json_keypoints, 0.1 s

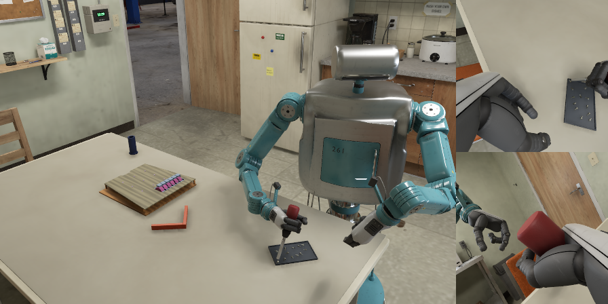R 447 -98 125, 0 98 -22, 97 6 25, 0, tips 35 64 102, 20 38 67, 5 38 66. L 510 35 178, -66 -34 -68, -74 44 50, 14, tips 15 -26 124, 15 -68 125, 7 -44 74. Base. Camera 1510 19 899, -85 -31 -43, -33 94 -3
{"right": {"points": [447.7, -214.8, 151.1, 437.5, -98.3, 122.3, 456.9, -97.1, 127.3], "thumb": [35.1, 64.0, 102.2], "index": [20.3, 37.9, 66.7], "middle": [5.4, 38.1, 65.6]}, "left": {"points": [589.2, 75.1, 259.5, 497.7, 42.3, 187.1, 523.2, 27.2, 169.8], "thumb": [15.0, -26.2, 124.3], "index": [15.1, -67.7, 124.9], "middle": [6.5, -43.6, 74.0]}, "base": [0.0, 0.0, 0.000]}

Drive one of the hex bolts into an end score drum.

{"right": {"points": [434.2, -208.2, 147.1, 418.2, -95.8, 106.9, 436.6, -92.4, 113.9], "thumb": [34.7, 65.0, 101.5], "index": [22.0, 47.8, 57.6], "middle": [5.6, 46.3, 58.8]}, "left": {"points": [589.0, 75.2, 259.6, 497.5, 42.4, 187.1, 523.0, 27.3, 169.9], "thumb": [15.2, -26.7, 124.3], "index": [15.1, -67.6, 124.9], "middle": [6.5, -43.6, 74.1]}, "base": [-0.1, -0.2, 0.000]}
